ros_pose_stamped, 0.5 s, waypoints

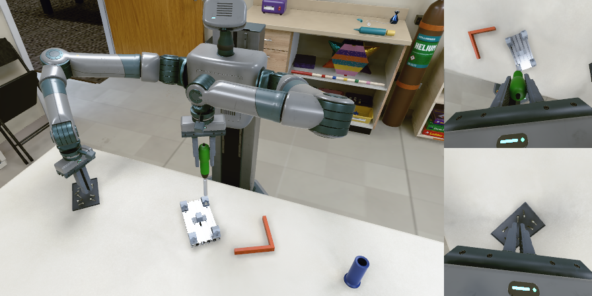R 555 -380 38, 0 1 -100, 99 -16 0, 8. L 459 74 237, 0 0 -100, 43 -90 0, 36. Base. Camera 1135 379 889, -73 -27 -63, -35 94 1
right_pose: {position: {x: 0.5553, y: -0.3801, z: 0.0379}, orientation: {x: -0.762, y: -0.648, z: -0.003, w: 0.002}}
right_gripper: {position: 0.0084}
left_pose: {position: {x: 0.4592, y: 0.0743, z: 0.2373}, orientation: {x: 0.976, y: 0.219, z: 0.000, w: 0.002}}
left_gripper: {position: 0.0361}
base: {forward: 0.0000, left: 0.0000, turn_left: 0.000}

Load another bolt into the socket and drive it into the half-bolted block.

right_pose: {position: {x: 0.5539, y: -0.3763, z: 0.0299}, orientation: {x: -0.750, y: -0.661, z: -0.003, w: 0.003}}
right_gripper: {position: 0.0092}
left_pose: {position: {x: 0.4591, y: 0.0743, z: 0.2375}, orientation: {x: 0.976, y: 0.219, z: -0.001, w: 0.004}}
left_gripper: {position: 0.0265}
base: {forward: -0.0001, left: 0.0002, turn_left: 0.001}
